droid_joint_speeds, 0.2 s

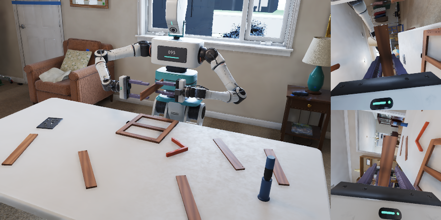R joints 80 47 -103 89 11 49 -27, 487 -14 235, -1 100 0, 0 0 -100, 68. L joints 24 44 -33 112 -50 52 -163, 395 15 236, 0 -100 0, 1 0 -100, 44. Torso joints 319. Base. Camera 1937 677 767, -86 -34 -37, -38 92 3

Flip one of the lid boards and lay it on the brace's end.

[0.01, 0.22, 0.00, -0.02, -0.08, 0.23, 0.02, 0.47, -0.02, 0.01, 0.00, 0.02, 0.00, -0.01, 0.00, 0.76, 0.000, 0.000, 0.000, 0.00]
